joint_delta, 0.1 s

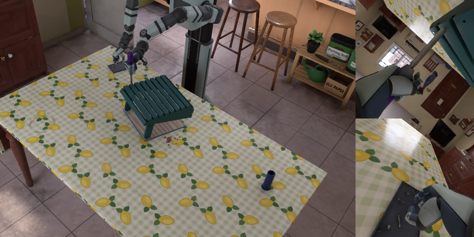R joints 113 -2 0 107 9 24 38, 496 -213 31, -3 22 -97, 85 -51 -14, 3, tips 14 28 91, 15 51 92, 6 36 62, -8 34 55. L joints 110 -7 27 56 47 31 -83, 752 195 301, 50 86 -13, -85 51 11, 0, tips 29 -52 87, 16 -30 59, 4 -29 59, -7 -26 55. Torso joints 745. Base. Camera 1823 1338 1449, -58 -44 -69, -65 75 7

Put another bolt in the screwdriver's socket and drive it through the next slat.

R487455546521643529672499t500500500i500500500m500500500r500500500 L493497498496500502500500t499499499i502492489m500491490r499491489 B500500500
